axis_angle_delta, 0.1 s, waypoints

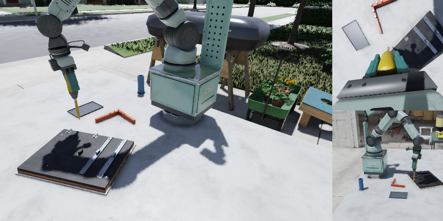R 400 -246 210, -14 4 -99, 23 97 0, 39. Camera 778 489 527, -70 -53 -48, -61 79 3

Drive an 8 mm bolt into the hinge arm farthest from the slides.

position: 4.3 0.2 -1.0; rotation: 0.05 -1.00 0.02 0.3; gripper: 3.0
